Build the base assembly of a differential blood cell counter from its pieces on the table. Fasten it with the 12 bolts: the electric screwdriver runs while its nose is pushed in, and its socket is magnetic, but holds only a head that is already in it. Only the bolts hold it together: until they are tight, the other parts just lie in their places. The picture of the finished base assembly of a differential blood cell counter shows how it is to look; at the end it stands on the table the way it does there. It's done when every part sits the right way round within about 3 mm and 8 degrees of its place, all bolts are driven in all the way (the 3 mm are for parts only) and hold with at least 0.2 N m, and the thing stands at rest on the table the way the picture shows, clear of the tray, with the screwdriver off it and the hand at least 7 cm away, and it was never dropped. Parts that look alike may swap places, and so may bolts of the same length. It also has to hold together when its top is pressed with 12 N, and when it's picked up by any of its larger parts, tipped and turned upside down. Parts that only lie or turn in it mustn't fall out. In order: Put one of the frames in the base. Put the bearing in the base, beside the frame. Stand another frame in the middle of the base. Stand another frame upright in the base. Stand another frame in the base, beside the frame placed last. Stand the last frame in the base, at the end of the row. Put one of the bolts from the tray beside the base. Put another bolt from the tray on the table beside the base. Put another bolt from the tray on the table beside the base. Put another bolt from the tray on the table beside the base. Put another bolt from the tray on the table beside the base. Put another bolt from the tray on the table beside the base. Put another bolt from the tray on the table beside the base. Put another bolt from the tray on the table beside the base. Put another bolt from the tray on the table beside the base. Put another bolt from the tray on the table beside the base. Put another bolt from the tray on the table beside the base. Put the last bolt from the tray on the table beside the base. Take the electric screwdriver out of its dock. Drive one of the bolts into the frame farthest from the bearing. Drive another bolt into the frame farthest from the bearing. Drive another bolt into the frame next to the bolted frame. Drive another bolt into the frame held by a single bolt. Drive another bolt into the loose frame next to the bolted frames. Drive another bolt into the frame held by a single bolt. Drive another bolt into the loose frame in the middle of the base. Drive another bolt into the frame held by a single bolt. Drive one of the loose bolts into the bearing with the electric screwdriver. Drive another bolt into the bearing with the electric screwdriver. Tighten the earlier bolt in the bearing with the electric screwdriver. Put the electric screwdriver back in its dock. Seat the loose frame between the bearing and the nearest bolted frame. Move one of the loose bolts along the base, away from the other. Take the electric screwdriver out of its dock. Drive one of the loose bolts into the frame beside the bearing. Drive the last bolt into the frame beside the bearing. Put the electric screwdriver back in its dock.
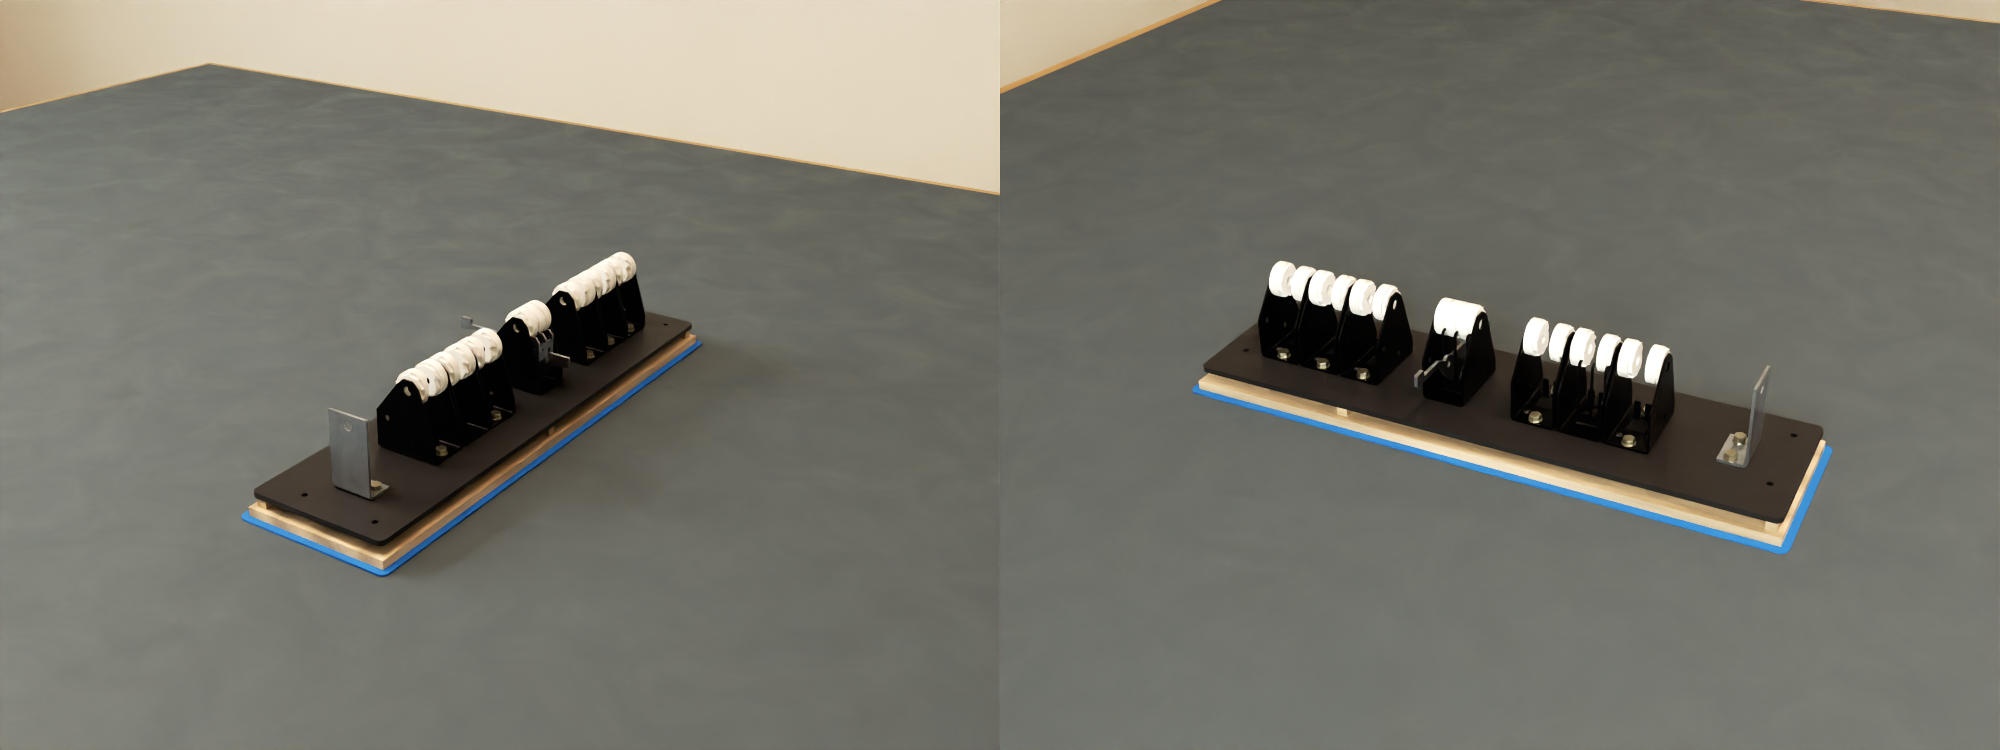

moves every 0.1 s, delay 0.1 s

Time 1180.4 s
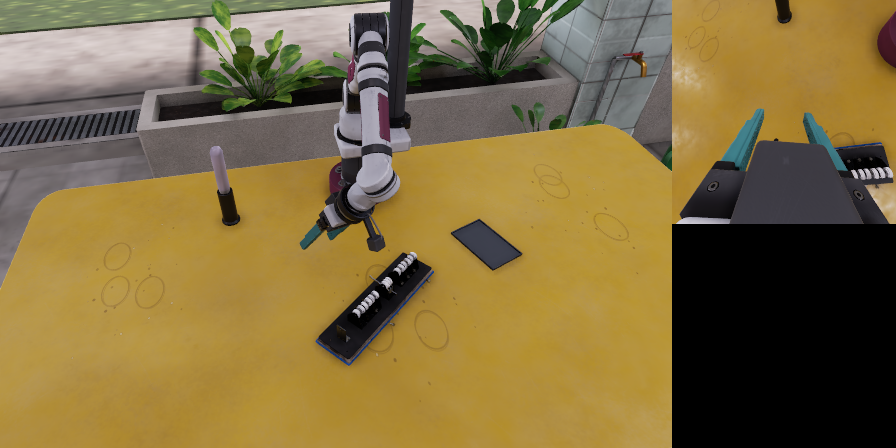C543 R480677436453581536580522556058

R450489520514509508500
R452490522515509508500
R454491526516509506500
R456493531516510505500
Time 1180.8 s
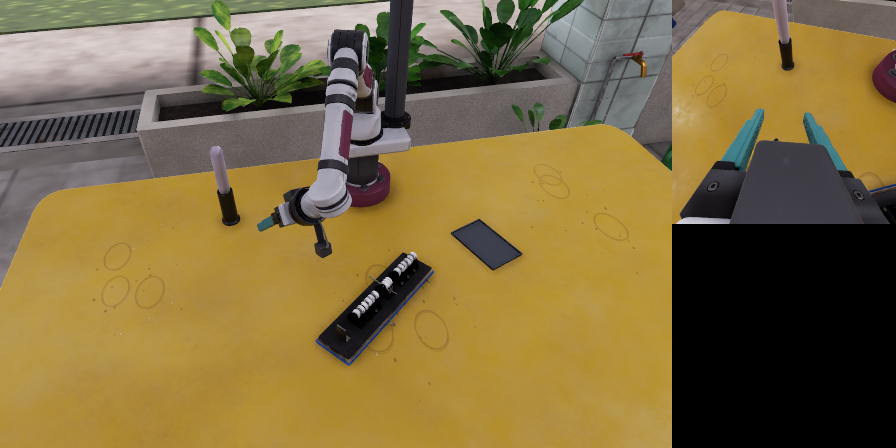C543 R462672444452568556585519549058

R457497535517511504500
R459502537517511502500
R463509538516510501500
R466517539516510500500
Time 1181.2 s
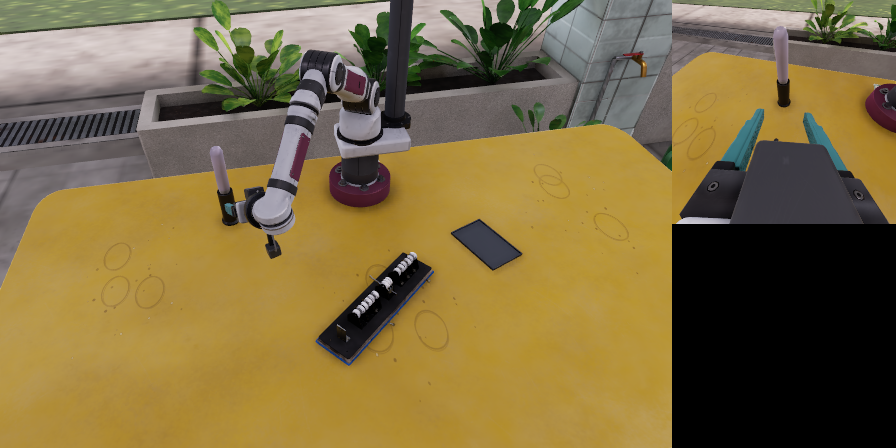C543 R442672462463549579593510537058

R468520540515510499500
R472518542511508498500
R479513538507505499500
R488509531
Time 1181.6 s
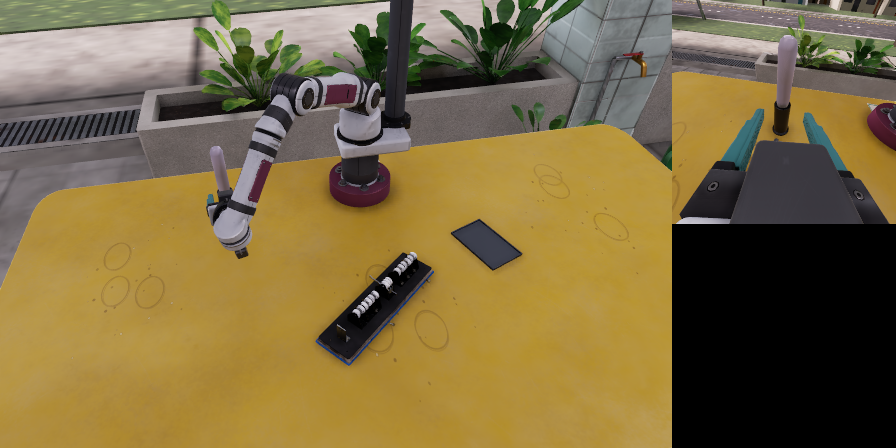C543 R431679478475536590596503526058

R494505519
R498502508
hold
hold
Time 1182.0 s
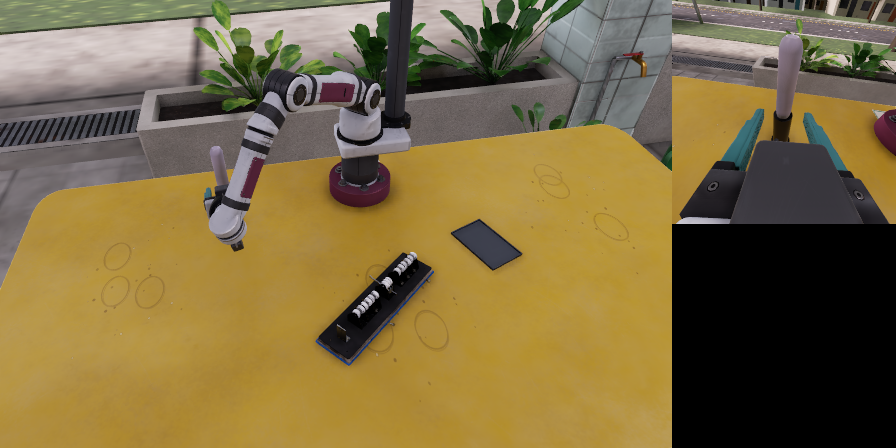C543 R428681484475534591597503526058

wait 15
R499500503500500499486
R496499510
R494499517
R493499521
